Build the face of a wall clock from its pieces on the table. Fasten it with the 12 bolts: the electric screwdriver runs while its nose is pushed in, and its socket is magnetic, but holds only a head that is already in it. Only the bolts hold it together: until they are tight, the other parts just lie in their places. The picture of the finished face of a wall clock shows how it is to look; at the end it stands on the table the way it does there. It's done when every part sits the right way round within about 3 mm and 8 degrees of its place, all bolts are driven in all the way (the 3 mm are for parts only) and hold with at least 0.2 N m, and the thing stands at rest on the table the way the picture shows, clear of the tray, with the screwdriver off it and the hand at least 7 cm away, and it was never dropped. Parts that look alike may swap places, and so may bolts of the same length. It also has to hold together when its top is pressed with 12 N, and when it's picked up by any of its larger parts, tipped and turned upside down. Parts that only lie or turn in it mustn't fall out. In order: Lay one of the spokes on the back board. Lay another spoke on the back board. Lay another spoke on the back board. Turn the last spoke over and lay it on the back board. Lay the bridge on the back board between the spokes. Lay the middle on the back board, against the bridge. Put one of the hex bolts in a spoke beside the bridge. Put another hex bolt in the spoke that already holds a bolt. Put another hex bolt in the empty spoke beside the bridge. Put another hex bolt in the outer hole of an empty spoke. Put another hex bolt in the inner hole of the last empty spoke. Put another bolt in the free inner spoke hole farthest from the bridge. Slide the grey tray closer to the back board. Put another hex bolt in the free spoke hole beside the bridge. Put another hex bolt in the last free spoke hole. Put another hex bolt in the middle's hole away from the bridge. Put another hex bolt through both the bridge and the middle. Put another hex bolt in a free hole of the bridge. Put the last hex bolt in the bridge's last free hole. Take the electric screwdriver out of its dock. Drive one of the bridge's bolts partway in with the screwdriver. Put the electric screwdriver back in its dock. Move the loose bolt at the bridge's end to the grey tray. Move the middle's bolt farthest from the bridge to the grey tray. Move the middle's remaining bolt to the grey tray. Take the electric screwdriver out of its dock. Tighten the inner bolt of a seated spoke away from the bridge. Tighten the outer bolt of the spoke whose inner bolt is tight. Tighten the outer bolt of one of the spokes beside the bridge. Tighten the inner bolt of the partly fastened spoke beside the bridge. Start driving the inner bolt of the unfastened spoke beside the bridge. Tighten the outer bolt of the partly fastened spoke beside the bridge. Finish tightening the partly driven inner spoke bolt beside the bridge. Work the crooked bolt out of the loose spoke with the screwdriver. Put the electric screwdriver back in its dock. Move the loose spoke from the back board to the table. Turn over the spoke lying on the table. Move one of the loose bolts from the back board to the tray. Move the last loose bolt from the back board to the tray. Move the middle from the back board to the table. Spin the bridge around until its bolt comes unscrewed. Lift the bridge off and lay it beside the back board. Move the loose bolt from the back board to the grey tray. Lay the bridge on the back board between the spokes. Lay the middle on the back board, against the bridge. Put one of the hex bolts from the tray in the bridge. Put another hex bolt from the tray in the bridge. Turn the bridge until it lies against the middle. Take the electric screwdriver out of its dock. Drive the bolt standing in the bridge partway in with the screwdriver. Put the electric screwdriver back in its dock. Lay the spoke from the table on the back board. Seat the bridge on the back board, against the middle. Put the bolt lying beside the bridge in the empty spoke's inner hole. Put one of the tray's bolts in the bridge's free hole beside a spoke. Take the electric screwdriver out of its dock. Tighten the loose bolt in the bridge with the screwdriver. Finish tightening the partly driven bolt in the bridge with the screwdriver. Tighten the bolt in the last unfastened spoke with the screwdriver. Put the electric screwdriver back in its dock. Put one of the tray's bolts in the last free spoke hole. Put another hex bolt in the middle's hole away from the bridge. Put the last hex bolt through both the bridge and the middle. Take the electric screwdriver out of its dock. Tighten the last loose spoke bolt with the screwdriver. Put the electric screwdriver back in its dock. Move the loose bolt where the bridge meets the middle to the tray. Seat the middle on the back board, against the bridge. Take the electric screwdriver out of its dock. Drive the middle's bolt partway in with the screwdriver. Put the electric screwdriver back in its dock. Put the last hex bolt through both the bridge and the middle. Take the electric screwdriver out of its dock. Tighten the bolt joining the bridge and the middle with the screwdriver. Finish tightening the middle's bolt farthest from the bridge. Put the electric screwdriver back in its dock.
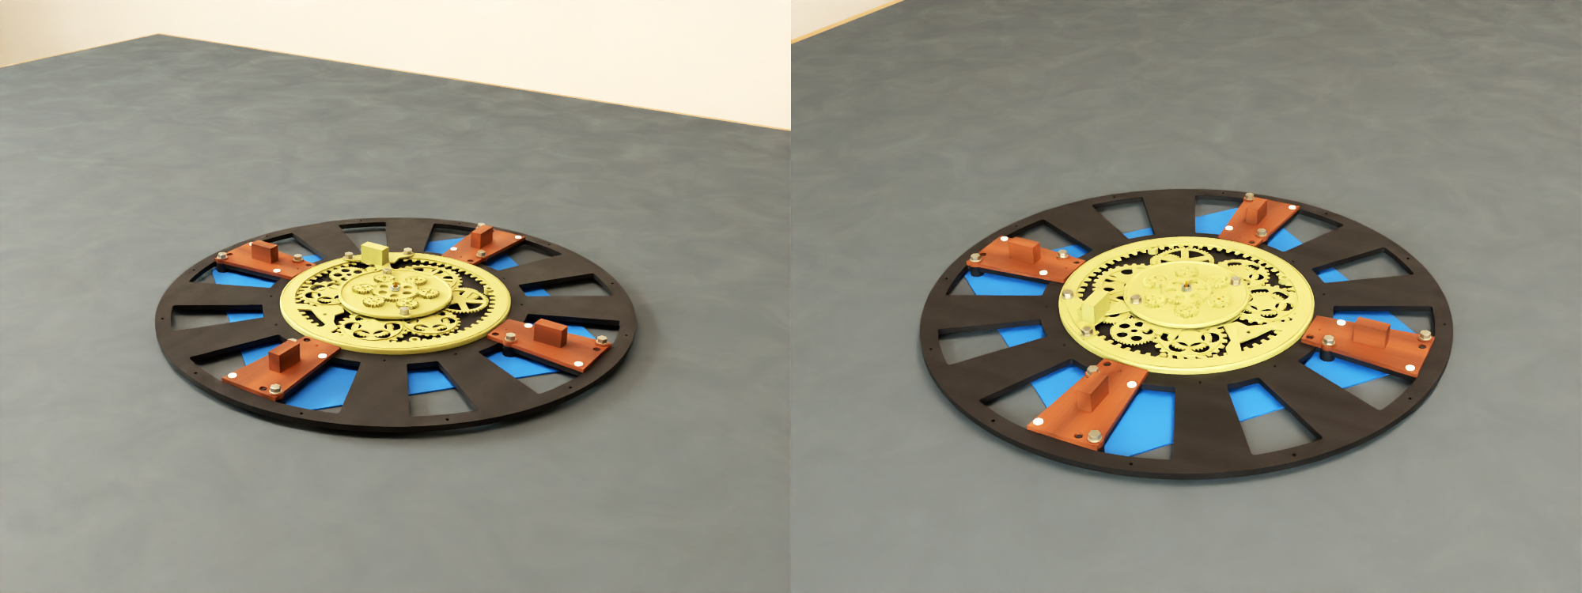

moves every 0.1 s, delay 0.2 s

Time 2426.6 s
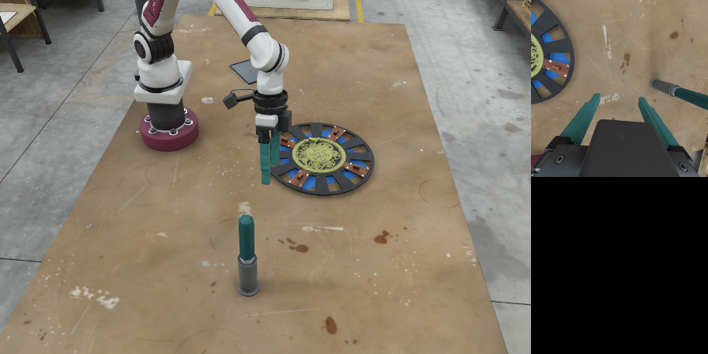C543 R505655419503597477467480408071

R486480462496535491497
R487482462496534490500
R488484461496534489500
R488484461496533489497
